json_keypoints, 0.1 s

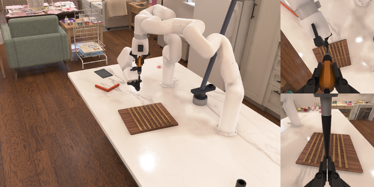R 409 -165 893, 0 91 -41, 100 0 0, 2. L 408 -142 1087, 0 -2 -100, -91 42 -1, 27. Camera 1141 1253 1740, -41 -77 -49, -89 46 2
{"right": {"points": [409.4, -274.5, 942.0, 398.2, -165.1, 892.7, 420.1, -165.1, 892.7]}, "left": {"points": [407.0, -140.2, 1207.1, 386.4, -132.4, 1086.8, 428.7, -151.9, 1087.3]}}

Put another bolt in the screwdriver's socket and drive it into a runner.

{"right": {"points": [409.6, -274.8, 942.0, 399.5, -165.4, 892.8, 419.5, -165.4, 892.7]}, "left": {"points": [407.3, -140.6, 1207.1, 397.9, -141.4, 1087.0, 419.0, -143.0, 1087.2]}}
